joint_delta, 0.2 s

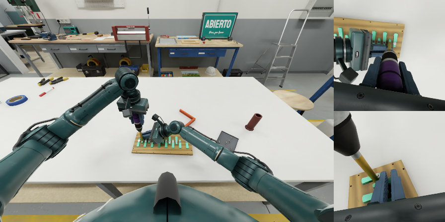R joints 39 9 -58 71 80 -42 128, 491 130 33, 15 85 -51, 99 -17 0, 8. L joints 60 27 -52 100 64 -114 47, 467 133 174, 3 0 -100, 17 99 1, 32. Torso joints 381. Base. Head 0 42. Camera 112 0 556, 74 0 -67, 0 -100 0

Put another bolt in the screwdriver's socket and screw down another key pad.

R500500499498500499499501 L515507484498517510503468 T499 B500500500
